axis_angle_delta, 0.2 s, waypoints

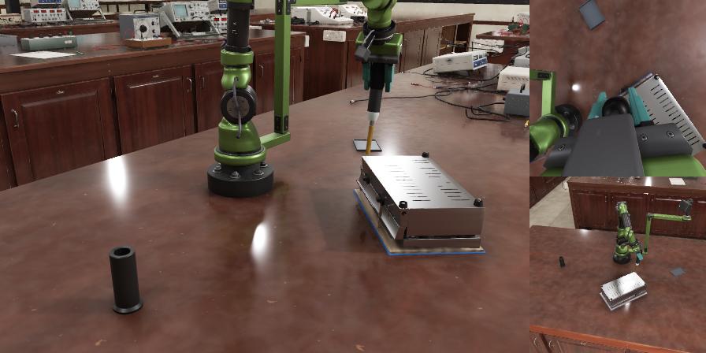R 272 187 268, -13 40 -91, 96 26 -3, 39. Camera 789 -906 479, -58 74 -35, 79 62 0

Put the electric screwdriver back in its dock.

position: -1.5 -0.9 0.2; rotation: 0.45 -0.89 0.00 5.1; gripper: 2.9
